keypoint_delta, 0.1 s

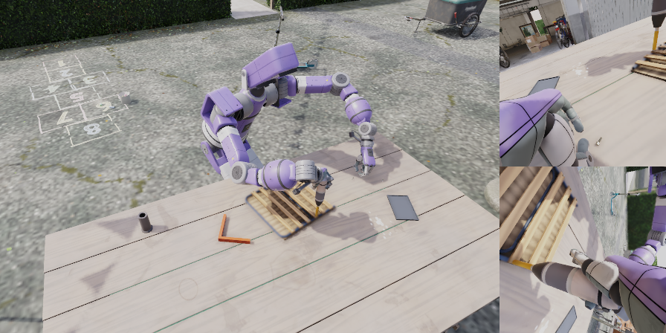R 323 878 894, 75 64 -15, 0 23 97, 0, tips 71 93 79, 21 34 81, 5 37 71, -12 43 47. L 526 1034 1167, -30 95 -8, -28 0 96, 4, tips 18 -33 106, 18 -61 108, 6 -44 75, -10 -40 66. Base. Camera 1063, -1 64 76, 100 1 0

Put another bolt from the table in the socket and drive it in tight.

R500503500501499499501499499t494503502i500499494m501502494r499503499 L500500500502500495499500504t500500500i500500500m500500500r500500500
